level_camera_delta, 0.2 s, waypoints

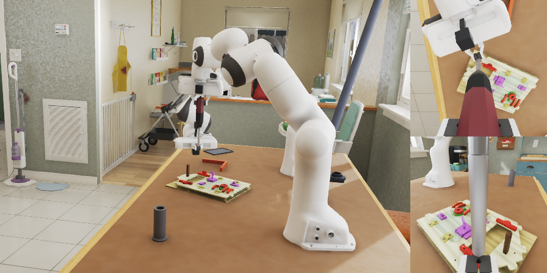R -13 461 1835, 18 10 -98, -98 0 -18, 2. L -12 244 1822, 0 100 2, 99 0 -16, 34. Camera 590, 1 22 98, 100 -4 0

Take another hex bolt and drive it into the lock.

R500499500500500500498 L500503499500500500466
